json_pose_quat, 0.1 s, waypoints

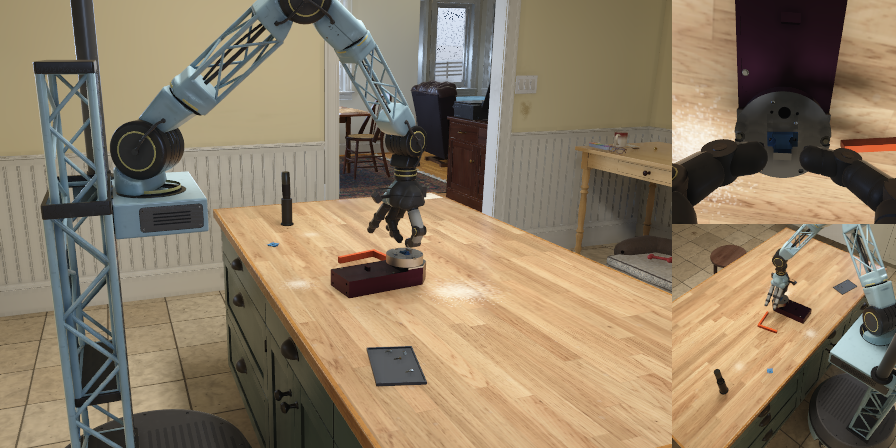R 698 -67 865, 1 0 -100, -13 99 0, 26, tips 0 -26 158, 30 125 157, 0 23 160, -30 123 159. Camera -14 -1526 1362, 32 91 -26, 94 -33 0
{"arm": {"position": [0.698, -0.067, 0.865], "rotation": [0.006, -0.067, 0.998, -0.001], "gripper": 0.026, "thumb": [0.000, -0.026, 0.158], "index": [0.030, 0.125, 0.157], "middle": [0.000, 0.023, 0.160], "ring": [-0.030, 0.123, 0.159]}}

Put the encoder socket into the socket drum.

{"arm": {"position": [0.699, -0.066, 0.851], "rotation": [0.005, -0.073, 0.997, -0.006], "ring": [-0.030, 0.126, 0.156]}}
